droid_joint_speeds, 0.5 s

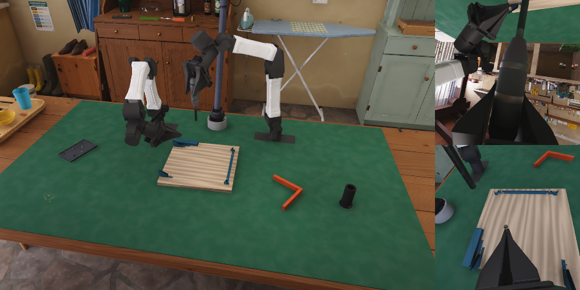R joints 7 18 103 73 36 72, 333 -102 149, -24 78 -57, 95 31 1, 1. L joints 69 5 70 53 127 25, 290 -51 326, 79 -37 -49, 42 91 0, 35. Camera 1441 267 916, -80 -15 -58, -18 98 0

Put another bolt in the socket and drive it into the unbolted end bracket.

[0.35, -0.17, 0.31, -0.19, -0.25, 0.14, 1.00, 0.00, 0.00, 0.00, 0.00, 0.00, 0.00, 0.66]
